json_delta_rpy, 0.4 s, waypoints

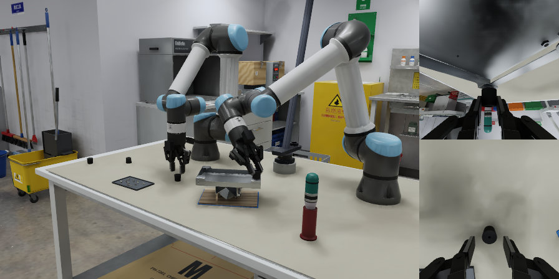R 408 -270 59, -1 0 -100, 0 100 0, 48. L 416 112 136, 23 66 -71, -94 34 0, 25. Camera 1437 778 503, -74 -63 -22, -65 76 0

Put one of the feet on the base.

{"right": {"position": {"x": -0.7, "y": 0.9, "z": -15.8}}, "left": {"position": {"x": -0.8, "y": -0.7, "z": -5.5}, "grip": 0.00}}
